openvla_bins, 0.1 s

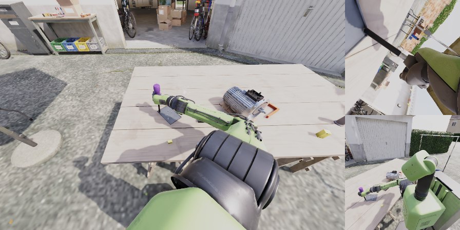R -92 -140 736, -21 -67 71, -97 25 -6, 0, tips 18 61 119, 15 66 125, 6 41 74, -9 36 68. Base. Head -48 50. Camera 598, 0 -64 -77

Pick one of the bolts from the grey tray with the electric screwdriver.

128 128 128 128 128 128 0 128 128 128 128 128 128 128 128 128 128 128 128 128 128 128 128 128
